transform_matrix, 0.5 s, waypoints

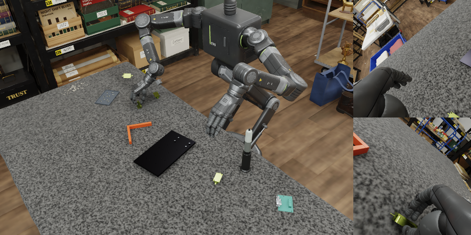R 476 -235 26, 13 -4 -99, 96 -26 14, 15, tips 15 32 124, 24 62 125, 6 61 125, -10 40 66, -21 39 59. L 509 479 315, -1 0 -100, -100 0 1, 96, tips 15 12 123, 21 -106 124, 4 -106 125, -13 -107 122, -28 -104 102. Base. Camera 1217 1222 1155, -45 -65 -61, -80 60 -5
right matrix: 0.262 0.956 0.132 0.476 0.965 -0.259 -0.038 -0.235 -0.002 0.138 -0.990 0.026; gripper: 0.015; thumb: 0.015 0.032 0.124; index: 0.024 0.062 0.125; middle: 0.006 0.061 0.125; ring: -0.010 0.040 0.066; little: -0.021 0.039 0.059
left matrix: -0.001 -1.000 -0.007 0.509 -1.000 0.002 -0.002 0.479 0.002 0.007 -1.000 0.315; gripper: 0.096; thumb: 0.015 0.012 0.123; index: 0.021 -0.106 0.124; middle: 0.004 -0.106 0.125; ring: -0.013 -0.107 0.122; little: -0.028 -0.104 0.102
base: 0.000 0.000 0.000

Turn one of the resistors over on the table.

right matrix: 0.262 0.956 0.132 0.476 0.965 -0.259 -0.038 -0.236 -0.002 0.137 -0.991 0.026; gripper: 0.000; thumb: 0.015 0.040 0.125; index: 0.024 0.053 0.126; middle: 0.006 0.053 0.125; ring: -0.010 0.041 0.066
left matrix: -0.002 -1.000 -0.007 0.509 -1.000 0.002 -0.002 0.479 0.002 0.007 -1.000 0.315
